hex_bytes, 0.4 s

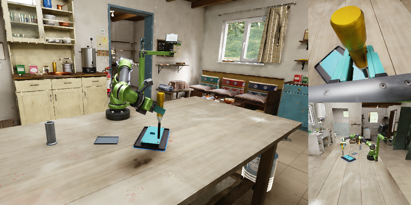R 34 247 803, 70 47 54, 61 0 -79, 29. Camera 438, 1 25 97, 100 -3 0

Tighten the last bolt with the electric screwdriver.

7AF7FA81F800800800FEF
